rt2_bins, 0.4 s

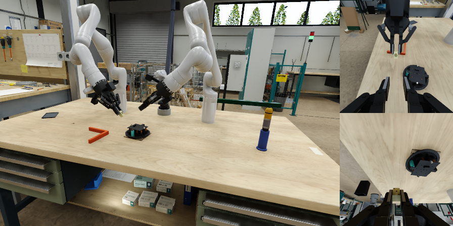R 531 -74 167, 3 62 -79, -100 5 0, 15. L 530 67 202, -1 -75 -66, -100 0 1, 29. Camera 1278 377 410, -93 -24 -29, -26 96 3

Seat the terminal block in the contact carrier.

0 130 151 130 135 129 137 255 130 110 115 127 128 128 169
